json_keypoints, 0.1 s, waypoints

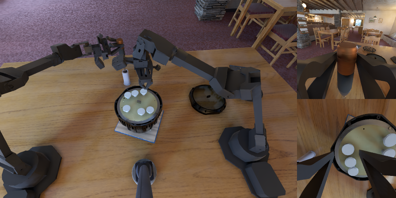R 311 -32 225, 1 2 -100, -100 -1 -1, 46. L 534 64 276, 27 -96 -8, -96 -27 0, 30. Head -6 54. Camera -87 -8 659, 59 -6 -81, -10 -99 0
{"right": {"points": [309.7, -34.2, 344.9, 344.0, -31.4, 225.3, 277.7, -32.2, 224.6]}, "left": {"points": [502.1, 178.8, 285.0, 510.3, 56.8, 275.7, 558.7, 70.4, 275.8]}, "head": [-0.104, 0.942]}

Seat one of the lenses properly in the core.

{"right": {"points": [308.9, -30.2, 322.9, 342.2, -29.2, 203.0, 275.9, -30.1, 202.9]}, "left": {"points": [502.1, 178.8, 285.2, 512.6, 57.5, 275.8, 556.4, 69.8, 275.9]}, "head": [-0.092, 0.942]}
